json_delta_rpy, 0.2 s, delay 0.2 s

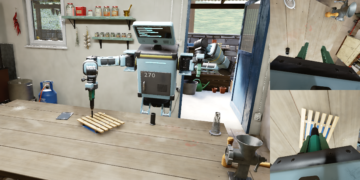R 470 -425 204, 1 0 -100, -100 7 -1, 29. L 456 332 441, 42 0 -91, 91 0 42, 44. Base. Camera 1877 245 691, -94 -22 -26, -24 97 3

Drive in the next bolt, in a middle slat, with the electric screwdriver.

{"right": {"grip": 0.00}}
